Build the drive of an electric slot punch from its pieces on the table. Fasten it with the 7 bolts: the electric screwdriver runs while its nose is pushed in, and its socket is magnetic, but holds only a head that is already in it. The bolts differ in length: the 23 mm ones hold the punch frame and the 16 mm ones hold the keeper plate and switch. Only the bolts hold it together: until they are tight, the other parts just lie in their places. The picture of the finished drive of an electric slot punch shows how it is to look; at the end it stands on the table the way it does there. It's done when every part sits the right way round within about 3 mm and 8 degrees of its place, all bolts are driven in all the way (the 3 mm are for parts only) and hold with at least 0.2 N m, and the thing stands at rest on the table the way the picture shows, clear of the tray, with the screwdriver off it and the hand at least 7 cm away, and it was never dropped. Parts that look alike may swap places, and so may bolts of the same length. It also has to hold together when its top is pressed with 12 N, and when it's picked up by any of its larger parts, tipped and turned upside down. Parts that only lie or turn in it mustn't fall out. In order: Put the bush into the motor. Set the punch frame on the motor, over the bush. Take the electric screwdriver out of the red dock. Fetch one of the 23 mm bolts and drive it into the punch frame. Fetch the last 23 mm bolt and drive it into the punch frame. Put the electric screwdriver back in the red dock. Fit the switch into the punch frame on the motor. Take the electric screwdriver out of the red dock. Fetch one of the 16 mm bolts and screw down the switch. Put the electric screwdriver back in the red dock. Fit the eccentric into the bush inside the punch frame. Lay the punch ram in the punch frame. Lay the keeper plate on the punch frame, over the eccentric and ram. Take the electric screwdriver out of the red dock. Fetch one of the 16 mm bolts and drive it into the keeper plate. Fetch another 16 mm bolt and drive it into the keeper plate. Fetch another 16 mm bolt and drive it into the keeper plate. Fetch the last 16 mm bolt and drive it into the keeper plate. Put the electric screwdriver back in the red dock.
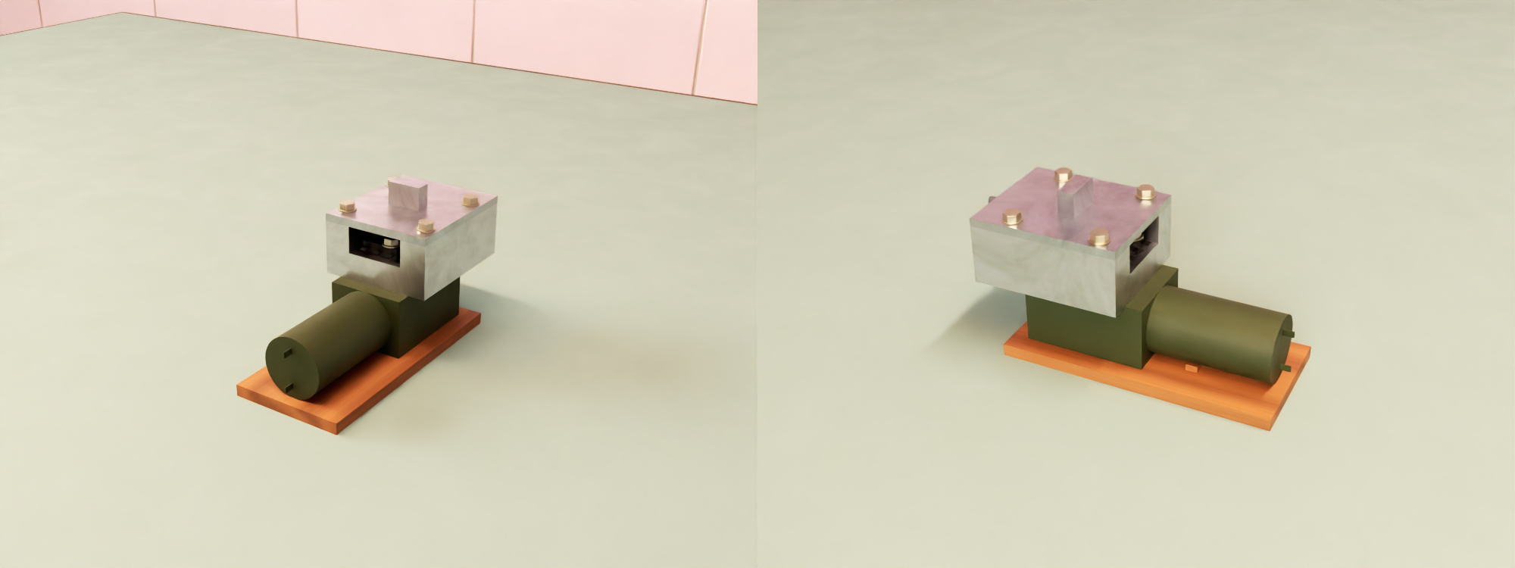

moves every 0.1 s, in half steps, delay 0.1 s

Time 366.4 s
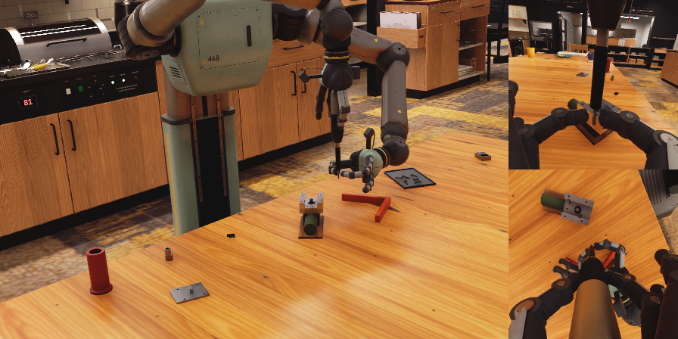C520 R543607639499600501477499597025t500478644i523577645m500520646r477578645e470515635 L543642638424500435435501576012t500516629i523409638m500486630r477408637e598588747

Li500491493r500492494
Lr500493495
hold
hold
L500500504i500499499
L506500508r500499499
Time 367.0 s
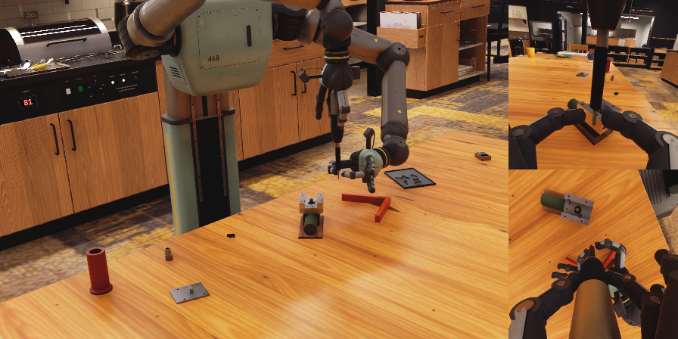C520 R543607639499600501477499597025t500478644i523577645m500520646r477578645e470516635 L543642638424500435435501576016t500518629i523398630m500484630r477398630e598588747

R492496497 L513500514
R485496492 L519502517
R470500479 L518502518r500498498
R453504467 L511502513
R438506455502500499500 L499500503502500499500
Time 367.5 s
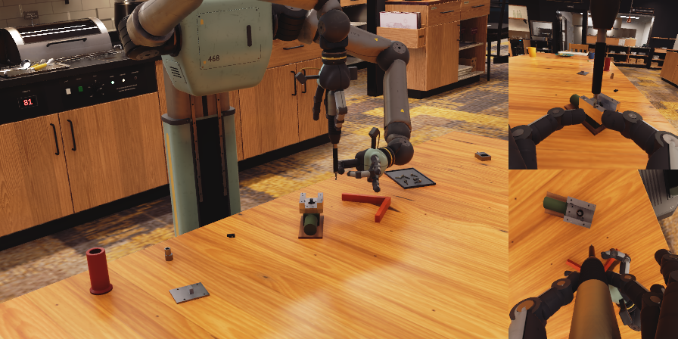C520 R540608637499600501477499597025t500478644i523577645m500520646r477578645e467515633 L547643641424500435435501576016t500518629i523398629m500484630r477399631e599587750

R427506446 L489502496505500493500
R432508451 L477506489515500484500
R443512461 L464512482524500475500
R462518476 L456514477529502468500
R479522488 L448516476532502465500e510452453
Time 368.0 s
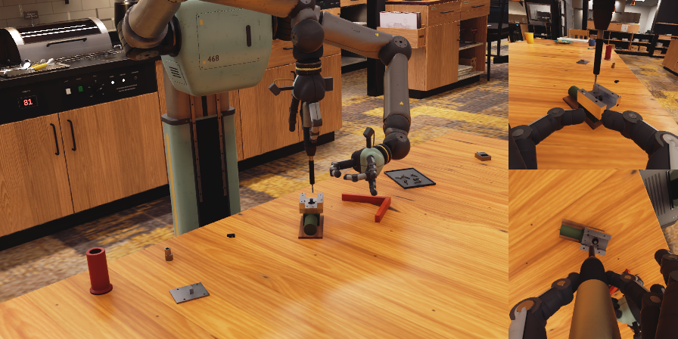C520 R523611624499600502477498597025t500478644i523577645m500520646r477578645e452516622 L543645639425515435435500576016t500518629i523398629m500484630r477399631e601582748

R489518496 L453518481526500467500
R495510498 L463522487519500475500
R496502502500500500500 L471522494513500485500
L478520500
L487516502
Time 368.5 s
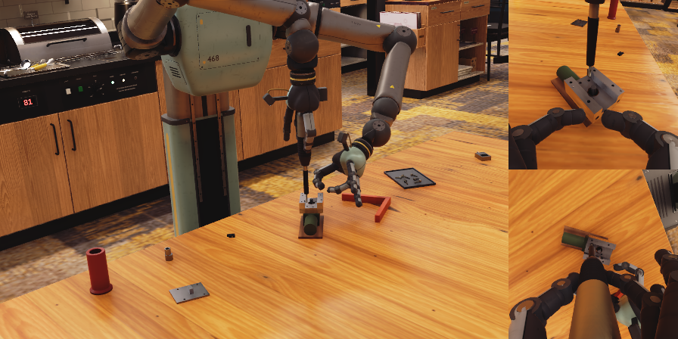C520 R521616622499600502477498597025t500478644i523577645m500520646r477578645e450518620 L532652634432546442435500576016t500518629i523398629m500484630r477399631e602575738

R498496501 L494510501
L496504500
hold
hold
hold
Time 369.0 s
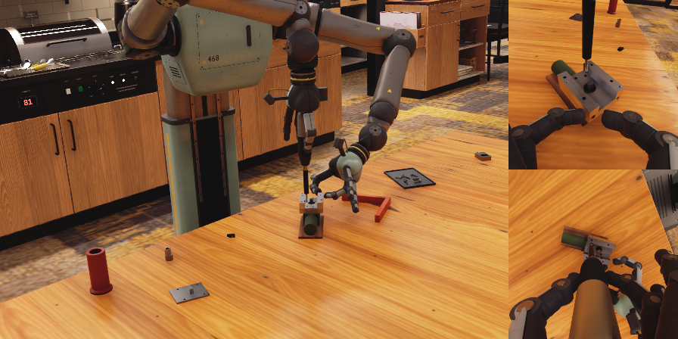C520 R521616622499600502477498597025t500478644i523577645m500520646r477578645e450518620 L531655635433546442435499576016t500518629i523398629m500484630r477399631e601577736

hold
hold
hold
hold
hold
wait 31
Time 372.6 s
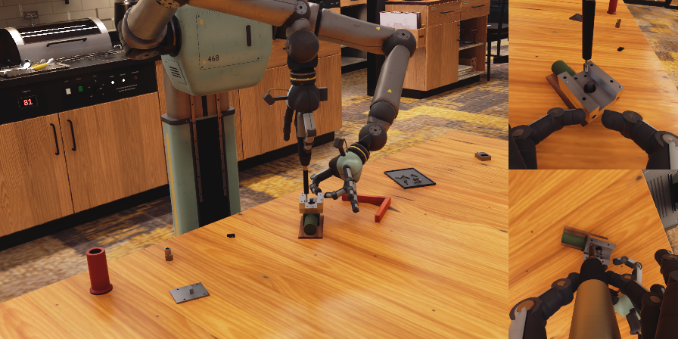C520 R521616622499600502477498597025t500478644i523577645m500520646r477578645e450518620 L531655635433546442435500576016t500518629i523398629m500484630r477399631e601577736

hold
hold
hold
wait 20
R496498502
R497504499
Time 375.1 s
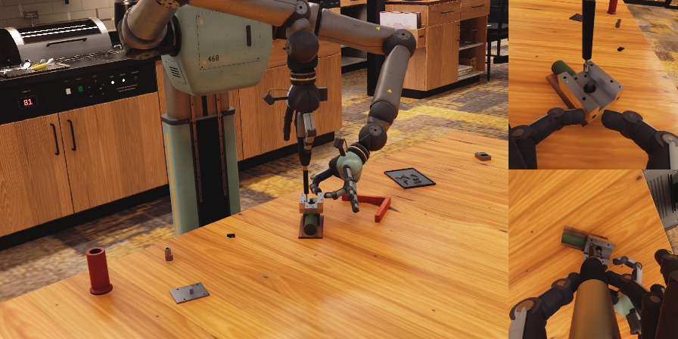C520 R521616622499600502477498597025t500478644i523577645m500520646r477578645e450518620 L531655635433546442435500576016t500518629i523398629m500484630r477399631e601577736

R497510499
R496510502
R496506502
R496504502
R496502502e504500503
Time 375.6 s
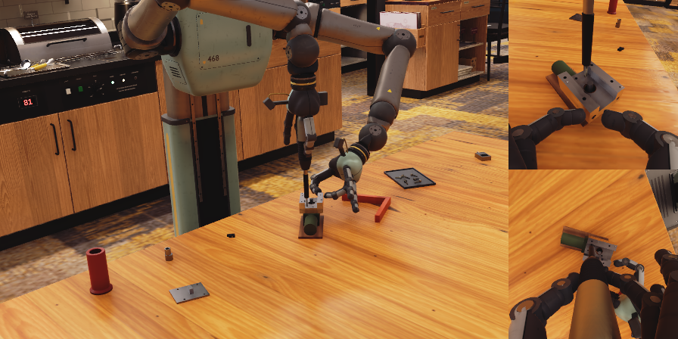C520 R521618622499600502477498597025t500478644i523577645m500520646r477578645e451520619 L531655634433546442435499576016t500518629i523398629m500484630r477399631e601577736

R496500502
hold
hold
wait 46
R496502500
R496508500
